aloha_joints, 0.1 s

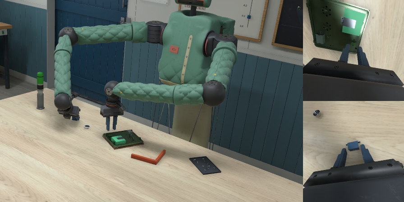R joints 86 44 -117 90 104 -101 22, 671 -357 23, -66 -27 -70, -38 92 0, 43. L joints 78 24 -96 102 76 -82 -36, 703 -53 71, 0 1 -100, 90 -44 0, 24. Torso joints 687. Base. Camera 2083 1066 898, -79 -51 -35, -57 82 9
[1.364, 0.412, -1.680, 1.778, 1.329, -1.432, -0.628, 0.22, 1.497, 0.766, -2.041, 1.570, 1.822, -1.771, 0.390, 0.39, 0.687, 0.000, 0.000, 0.000]

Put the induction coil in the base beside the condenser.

[1.364, 0.413, -1.680, 1.778, 1.329, -1.432, -0.628, 0.22, 1.490, 0.774, -2.043, 1.581, 1.811, -1.760, 0.397, 0.39, 0.687, 0.000, 0.000, 0.000]
